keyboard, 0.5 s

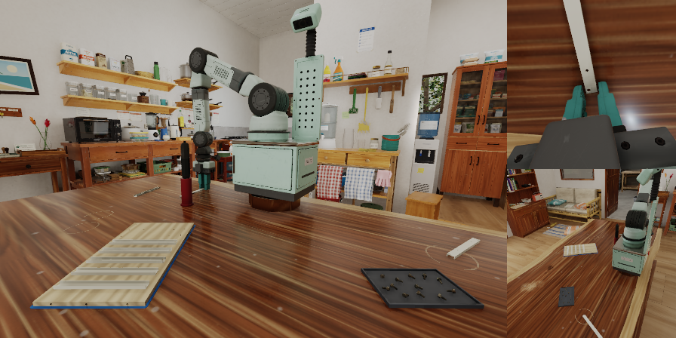R -229 258 1047, 0 100 0, -90 0 44, 20. Camera 270, 0 16 99, 100 -1 0

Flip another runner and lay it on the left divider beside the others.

> r1 x9
